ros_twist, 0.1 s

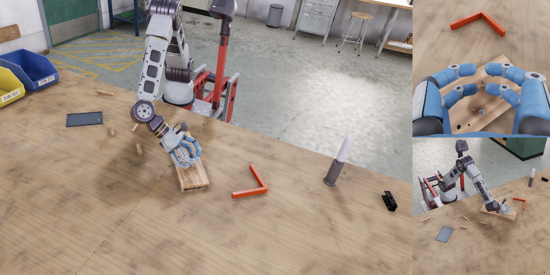R 820 346 61, -14 77 -62, 98 18 0, 11, tips 18 -14 131, 18 13 130, -18 14 131, -18 -14 131. Base. Camera 1561 660 764, -75 -29 -59, -42 90 9

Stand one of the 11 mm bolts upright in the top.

twist: {linear: {x: -0.004, y: 0.022, z: -0.020}, angular: {x: 0.00, y: 0.00, z: -0.09}}
gripper: {position: 0.012}
thumb: {thumb_x: 0.000, thumb_y: 0.000, thumb_z: 0.000}
index: {index_x: 0.000, index_y: 0.000, index_z: 0.000}
middle: {middle_x: 0.000, middle_y: 0.000, middle_z: 0.000}
ring: {ring_x: 0.000, ring_y: 0.000, ring_z: 0.000}
cmd_vel: {linear: {x: 0.000, y: 0.000}, angular: {z: 0.00}}
